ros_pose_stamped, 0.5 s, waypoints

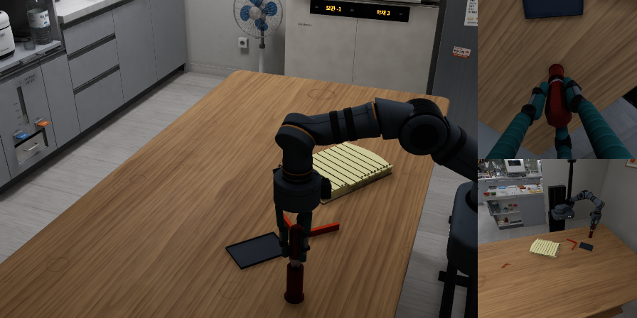R 474 280 140, -1 -2 -100, -4 -100 2, 32. Base. Camera 192 1249 945, 34 -80 -49, -92 -39 -2
pose: {position: {x: 0.4736, y: 0.2802, z: 0.1401}, orientation: {x: 1.000, y: -0.022, z: -0.004, w: 0.011}}
gripper: {position: 0.0324}
base: {forward: 0.0000, left: 0.0000, turn_left: 0.000}

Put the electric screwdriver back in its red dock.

pose: {position: {x: 0.4736, y: 0.2807, z: 0.1372}, orientation: {x: 1.000, y: -0.021, z: -0.004, w: 0.011}}
gripper: {position: 0.0198}
base: {forward: 0.0000, left: 0.0002, turn_left: 0.000}
